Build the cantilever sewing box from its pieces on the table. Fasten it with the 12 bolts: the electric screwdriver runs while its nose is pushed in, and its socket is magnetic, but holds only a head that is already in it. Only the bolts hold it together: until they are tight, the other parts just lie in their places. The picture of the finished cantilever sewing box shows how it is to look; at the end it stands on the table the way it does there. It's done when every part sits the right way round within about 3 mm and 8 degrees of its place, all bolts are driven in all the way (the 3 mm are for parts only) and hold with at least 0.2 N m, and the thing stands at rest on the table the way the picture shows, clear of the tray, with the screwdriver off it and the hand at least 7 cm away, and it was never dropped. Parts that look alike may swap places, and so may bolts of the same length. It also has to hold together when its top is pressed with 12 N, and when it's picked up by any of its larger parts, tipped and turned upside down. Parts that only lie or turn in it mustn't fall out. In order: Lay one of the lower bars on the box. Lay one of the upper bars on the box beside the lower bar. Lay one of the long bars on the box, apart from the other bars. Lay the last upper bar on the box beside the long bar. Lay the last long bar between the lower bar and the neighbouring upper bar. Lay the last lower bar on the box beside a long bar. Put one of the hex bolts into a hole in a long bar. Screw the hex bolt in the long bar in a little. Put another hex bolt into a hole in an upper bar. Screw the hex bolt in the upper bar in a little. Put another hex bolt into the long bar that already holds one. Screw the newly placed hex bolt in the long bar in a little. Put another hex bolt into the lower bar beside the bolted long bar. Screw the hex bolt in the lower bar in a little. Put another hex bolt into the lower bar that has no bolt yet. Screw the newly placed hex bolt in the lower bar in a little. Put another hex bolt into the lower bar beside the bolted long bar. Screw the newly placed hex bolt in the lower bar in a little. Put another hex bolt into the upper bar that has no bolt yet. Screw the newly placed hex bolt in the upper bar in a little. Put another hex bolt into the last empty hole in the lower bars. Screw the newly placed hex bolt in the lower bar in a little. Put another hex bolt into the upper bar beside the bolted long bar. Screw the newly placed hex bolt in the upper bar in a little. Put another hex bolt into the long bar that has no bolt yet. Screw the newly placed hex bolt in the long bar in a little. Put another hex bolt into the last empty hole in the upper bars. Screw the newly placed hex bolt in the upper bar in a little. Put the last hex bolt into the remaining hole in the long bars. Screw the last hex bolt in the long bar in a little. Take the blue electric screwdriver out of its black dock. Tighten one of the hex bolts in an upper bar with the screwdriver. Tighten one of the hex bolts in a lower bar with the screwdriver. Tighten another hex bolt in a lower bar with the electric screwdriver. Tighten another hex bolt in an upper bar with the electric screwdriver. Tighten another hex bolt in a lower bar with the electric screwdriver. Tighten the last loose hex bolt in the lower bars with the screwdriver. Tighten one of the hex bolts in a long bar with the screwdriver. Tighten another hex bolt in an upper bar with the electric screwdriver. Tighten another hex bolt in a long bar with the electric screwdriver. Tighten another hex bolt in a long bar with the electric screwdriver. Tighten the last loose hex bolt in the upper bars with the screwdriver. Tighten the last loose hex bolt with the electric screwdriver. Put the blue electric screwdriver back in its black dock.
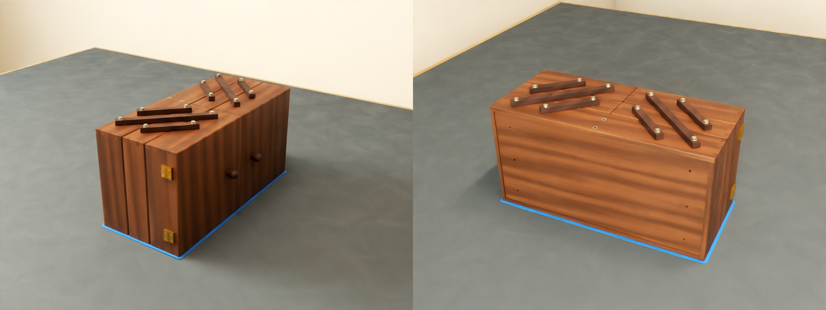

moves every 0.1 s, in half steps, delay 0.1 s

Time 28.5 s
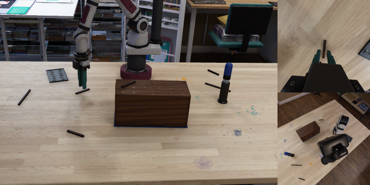C529 R441698618500600500434500575022

R500526500
R498518499
R498510499
R498504499
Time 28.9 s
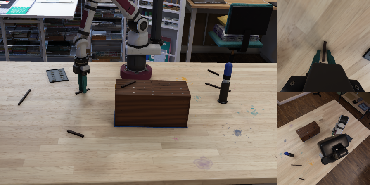C529 R440703618500600500434500575022

hold
hold
R502500501500500500478
hold
R500500500
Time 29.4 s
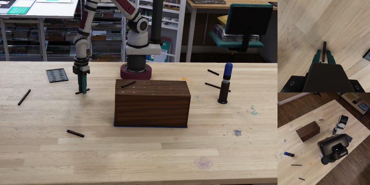C529 R441703618500600500434500575022

hold
hold
hold
hold
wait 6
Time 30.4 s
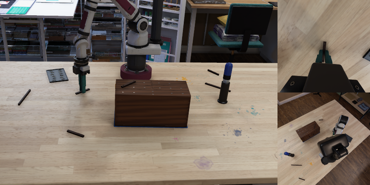C529 R440703618500600500434500575008

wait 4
R500496500
R500490500
R500478494
R502464482
R508448467500498500500
